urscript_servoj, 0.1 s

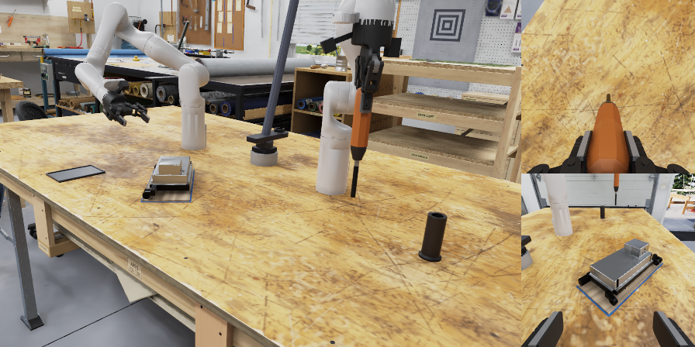R joints -73 63 -53 117 -13 54 128, 349 -285 910, -4 92 -39, 100 5 0, 85. L joints -36 10 3 90 0 79 87, 364 567 1095, 0 0 -100, -75 -66 -1, 32. Camera 1137 976 1203, -72 -62 -31, -67 74 5
servoj([-1.2730, 1.0964, -0.9235, 2.0500, -0.2286, 0.9507, 2.2320]) # right
rq_move(0) # right
servoj([-0.6229, 0.1754, 0.0511, 1.5775, -0.0084, 1.3842, 1.5200]) # left
rq_move(159) # left

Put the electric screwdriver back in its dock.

servoj([-1.2725, 1.0955, -0.9236, 2.0498, -0.2285, 0.9510, 2.2314]) # right
servoj([-0.7065, 0.1897, 0.1188, 1.5538, -0.0221, 1.3947, 1.5239]) # left
rq_move(254) # left
